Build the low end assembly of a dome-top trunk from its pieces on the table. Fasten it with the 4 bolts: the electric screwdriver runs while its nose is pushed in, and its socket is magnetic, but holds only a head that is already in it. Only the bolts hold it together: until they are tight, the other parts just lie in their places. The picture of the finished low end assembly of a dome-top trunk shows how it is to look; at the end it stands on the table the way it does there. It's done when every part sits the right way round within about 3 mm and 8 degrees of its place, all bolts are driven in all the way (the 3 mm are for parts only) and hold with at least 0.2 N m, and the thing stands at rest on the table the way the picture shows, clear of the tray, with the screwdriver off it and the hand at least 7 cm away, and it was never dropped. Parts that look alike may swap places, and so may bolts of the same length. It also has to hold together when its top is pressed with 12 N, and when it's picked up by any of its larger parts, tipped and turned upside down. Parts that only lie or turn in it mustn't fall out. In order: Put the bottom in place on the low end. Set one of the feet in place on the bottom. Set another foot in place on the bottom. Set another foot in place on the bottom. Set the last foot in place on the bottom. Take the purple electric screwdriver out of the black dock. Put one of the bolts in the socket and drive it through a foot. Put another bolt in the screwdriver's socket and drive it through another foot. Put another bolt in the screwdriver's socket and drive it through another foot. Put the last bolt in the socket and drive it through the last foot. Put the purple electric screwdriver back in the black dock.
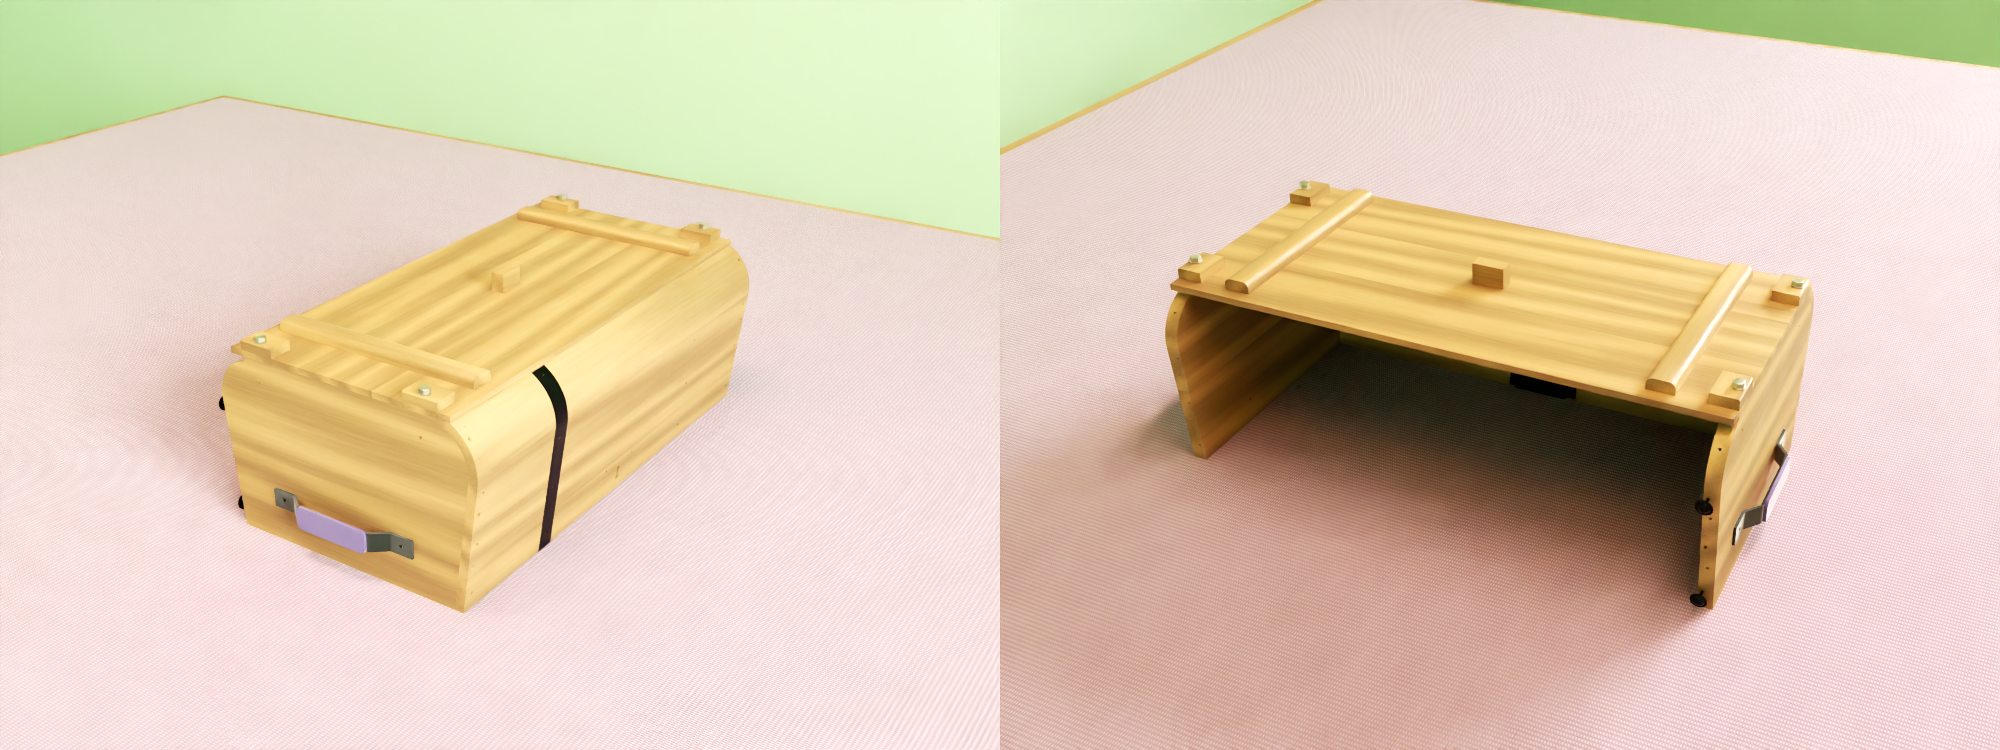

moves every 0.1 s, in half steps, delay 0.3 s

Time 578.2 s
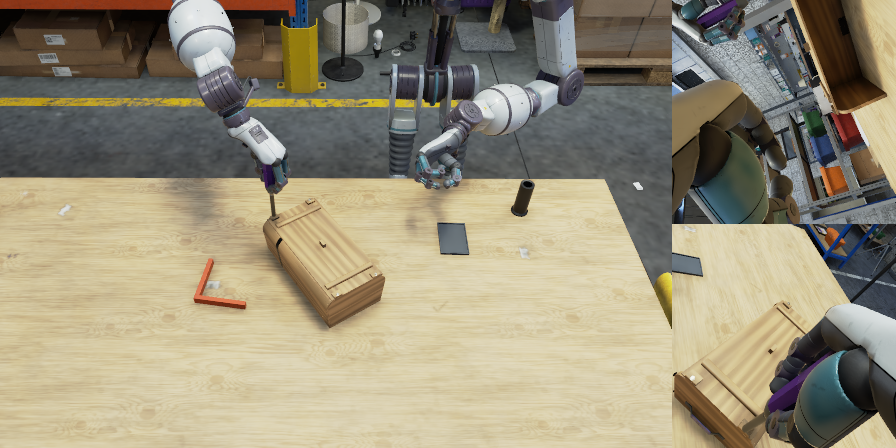C546 R464755528498600503576503435018t522538653i533576654m509577654e409665641 L573766534518512402597514520000t524456633i527427635m509446593e678773660

hold
R498510500
R498510500t511533488i498486495
R500500498t517534488i498489495m499482492
Rt520534488
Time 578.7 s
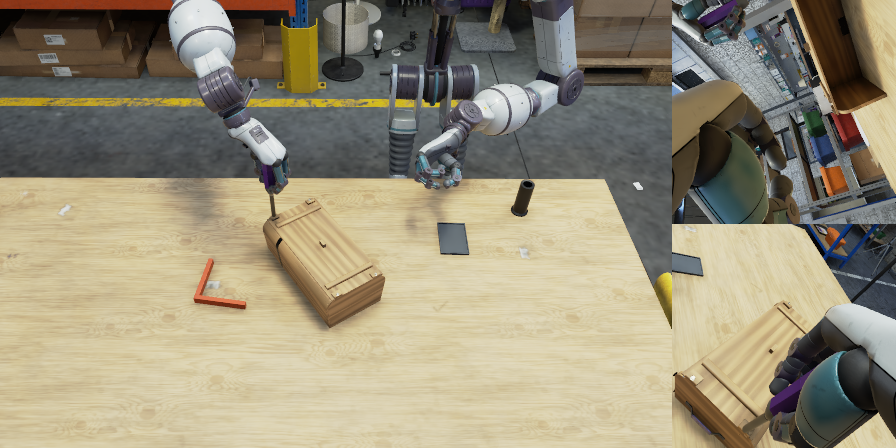C546 R464756528498600503576503436017t511538652i533572653m509579654e409665641 L573766534518512402597514520000t524456633i527427635m509446593e678773660

Ri497487495
Rt506533488i497484494m499484493
hold
Rt503531489i497484494m499486494
R500504500t502526491i497486495m499489495
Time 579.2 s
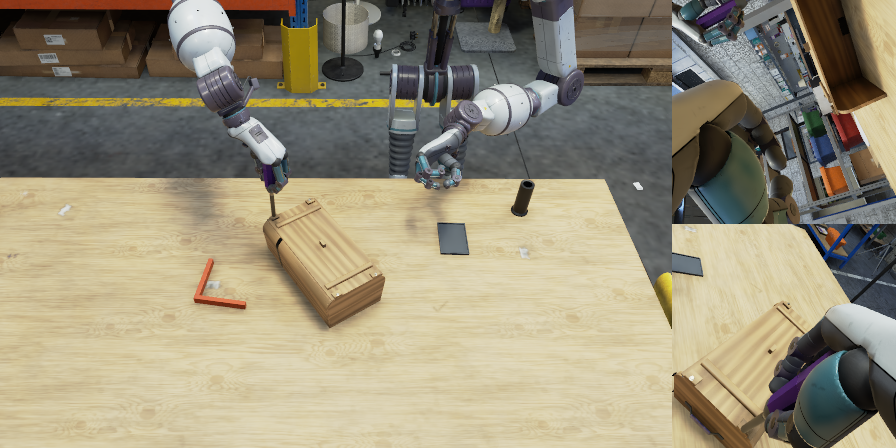C546 R464755527498600503576504435018t524538653i534576654m509576654e409665641 L572766534518512402597514520000t524456633i527427635m509446593e678773660

Rt502523493i497488496m499490496
R500504500t502521494i497489496m500491496
Rt502519495i498490497m500492497
Rt502519495i498491497
Rt502518495m500493497
Rt501517495
Ri499492498
Rt501516496
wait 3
Rm500494498
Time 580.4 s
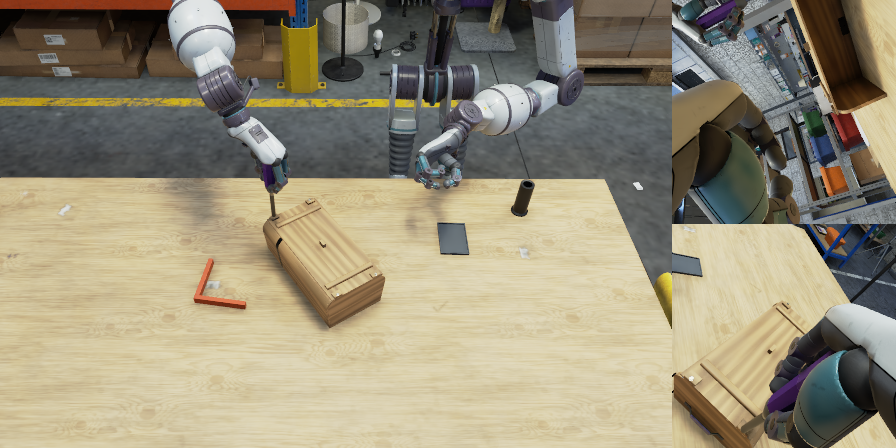C546 R464755527498600503576503435019t523537653i533576654m509577654e409665641 L572766534518512402597514520000t524456633i527427635m509446593e678773660

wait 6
Rt500516496
hold
hold
Rm500493497
hold
hold
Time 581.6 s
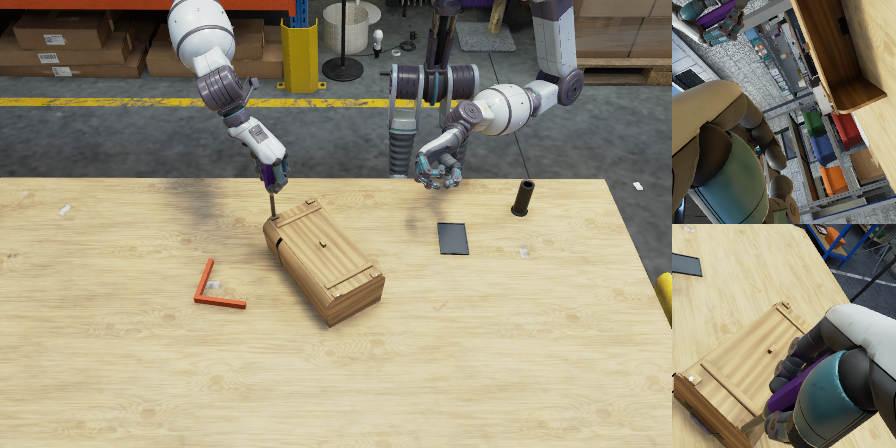C546 R464755527498600503576503435019t522537654i533576654m509577654e409665641 L573766534518512402597514520000t524456633i527427635m509446593e678773660

hold
hold
Rt501516496
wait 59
Rm500494498
hold
hold
hold
hold
hold
hold
hold
hold
hold
hold
hold
hold
hold
hold
hold
hold
hold
hold
hold
hold
hold
hold
Ri498493498
hold
hold
hold
R502504502 L502500496
R510504502500498506500 L508496486506498504500
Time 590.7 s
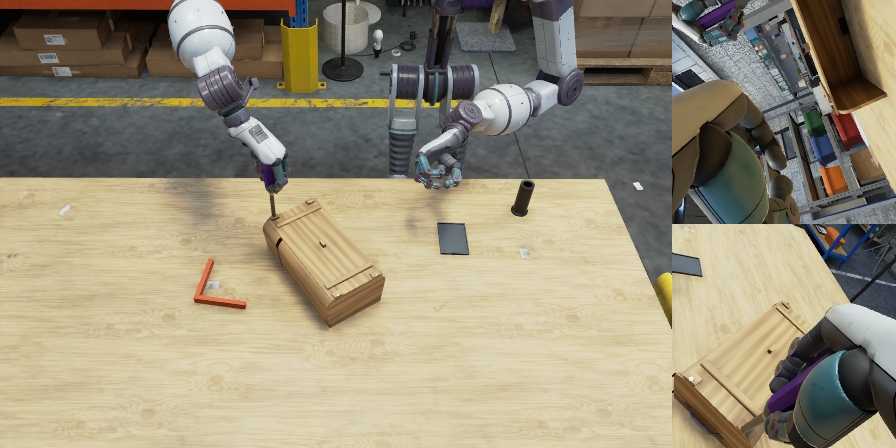C546 R464755527498600503576503435019t522537654i533576654m509577654e409665641 L573766534518512402597514520000t524456633i527427635m509446593e678773660

R518504502500498514500 L515490470512494506500
R528506499500500522500t502516495 L525482445518492510500
R536508499501500528500 L535478427522490514500
R540508499501500530500 L544476413526488517500
R540508501501500532500 L548474407530486519500
R538510501501500532500t501516496 L550470405532484519500
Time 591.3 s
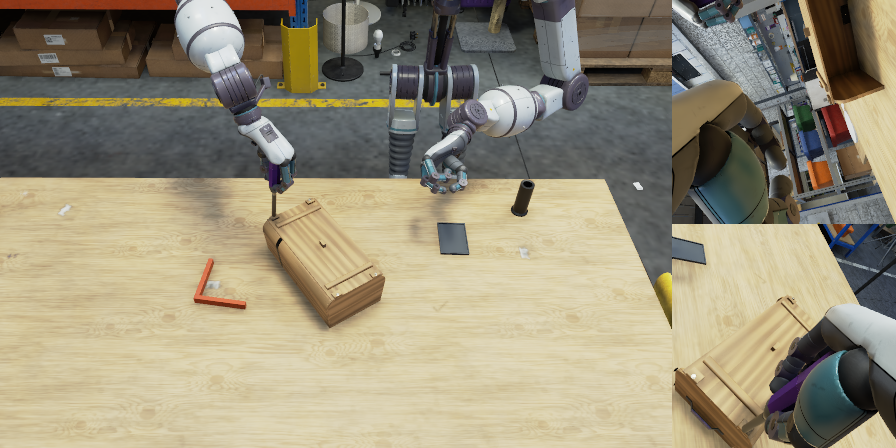C546 R470755528482598503575516435019t522537653i533576654m509577654e410665638 L579763522523527406594519528000t524456633i527427635m509446593e680773649

R536510501499500530500 L552470411532486519500e516474398
R530506499499500526500 L558472421532486519500
R522496500500500520500 L567472431532486519500
R514480500500500512500m500493497 L573472443532486519500
R510464500 L579472450530484519500
